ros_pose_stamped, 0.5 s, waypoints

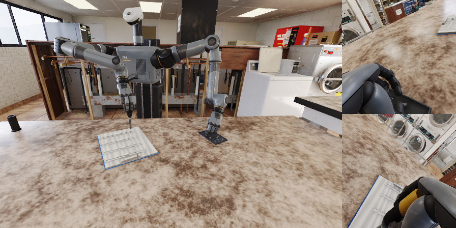R 392 86 933, 2 4 -100, 82 57 4, 27, tips 17 27 123, 26 70 124, 6 70 124, -14 42 56. L 288 534 783, 5 -29 -96, -99 -12 -1, 2, tips 17 -33 107, 25 -59 109, 6 -44 75, -13 -40 67. Base. Camera 1150 526 1245, -90 -23 -38, -26 97 2
right_pose: {position: {x: 0.3916, y: 0.0856, z: 0.9329}, orientation: {x: -0.463, y: -0.886, z: -0.020, w: 0.001}}
right_gripper: {position: 0.0268}
right_thumb: {thumb_x: 0.0170, thumb_y: 0.0269, thumb_z: 0.1229}
right_index: {index_x: 0.0257, index_y: 0.0704, index_z: 0.1244}
right_middle: {middle_x: 0.0056, middle_y: 0.0700, middle_z: 0.1237}
right_ring: {ring_x: -0.0135, ring_y: 0.0424, ring_z: 0.0564}
left_pose: {position: {x: 0.2885, y: 0.5335, z: 0.7830}, orientation: {x: 0.738, y: -0.658, z: 0.114, w: 0.092}}
left_gripper: {position: 0.0016}
left_thumb: {thumb_x: 0.0172, thumb_y: -0.0333, thumb_z: 0.1073}
left_index: {index_x: 0.0251, index_y: -0.0592, index_z: 0.1087}
left_middle: {middle_x: 0.0056, middle_y: -0.0436, middle_z: 0.0748}
left_ring: {ring_x: -0.0131, ring_y: -0.0404, ring_z: 0.0666}
base: {forward: 0.0000, left: 0.0000, turn_left: 0.000}

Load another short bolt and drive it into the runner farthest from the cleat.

right_pose: {position: {x: 0.3908, y: 0.0850, z: 0.9344}, orientation: {x: -0.463, y: -0.886, z: -0.018, w: 0.002}}
right_gripper: {position: 0.0119}
right_thumb: {thumb_x: 0.0209, thumb_y: 0.0600, thumb_z: 0.1098}
right_index: {index_x: 0.0256, index_y: 0.0542, index_z: 0.1204}
right_middle: {middle_x: 0.0046, middle_y: 0.0522, middle_z: 0.1159}
right_ring: {ring_x: -0.0134, ring_y: 0.0425, ring_z: 0.0563}
left_pose: {position: {x: 0.2766, y: 0.5976, z: 0.8080}, orientation: {x: 0.858, y: -0.496, z: 0.107, w: 0.081}}
left_gripper: {position: 0.0018}
left_thumb: {thumb_x: 0.0171, thumb_y: -0.0333, thumb_z: 0.1073}
left_index: {index_x: 0.0250, index_y: -0.0591, index_z: 0.1086}
left_middle: {middle_x: 0.0056, middle_y: -0.0437, middle_z: 0.0744}
left_ring: {ring_x: -0.0132, ring_y: -0.0408, ring_z: 0.0667}
base: {forward: 0.0000, left: 0.0000, turn_left: 0.001}
